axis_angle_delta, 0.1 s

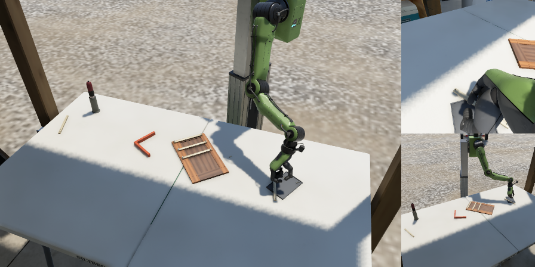R 487 -488 66, 48 0 -88, -57 -76 -31, 2, tips 17 34 106, 18 60 108, 7 43 74, -10 40 66. Base. Camera 945 -1438 1197, -55 53 -65, 70 71 -1

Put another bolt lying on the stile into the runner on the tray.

position: -1.8 -1.8 -0.2; rotation: -0.49 0.00 -0.87 2.9; gripper: 0.2; index: 0.0 0.0 0.0; middle: 0.0 0.0 0.0; ring: 0.0 0.0 0.0
base: 0.3 0.0 2.2
